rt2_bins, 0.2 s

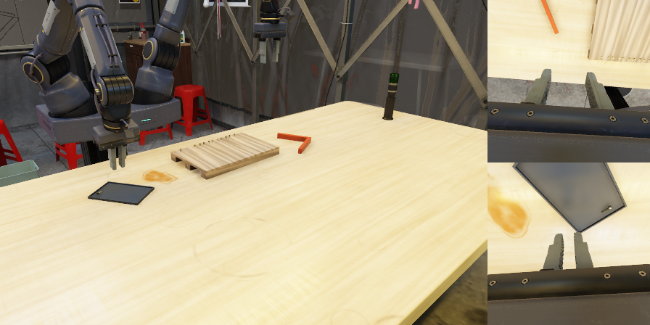R 433 -146 72, -27 -1 -96, 5 -100 0, 14. L 399 451 302, 0 0 -100, 1 -100 0, 48. Base. Camera 1380 -455 477, -72 57 -40, 63 78 0

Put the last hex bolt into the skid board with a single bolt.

0 133 107 128 127 151 82 232 128 128 128 128 128 128 145 128 128 128
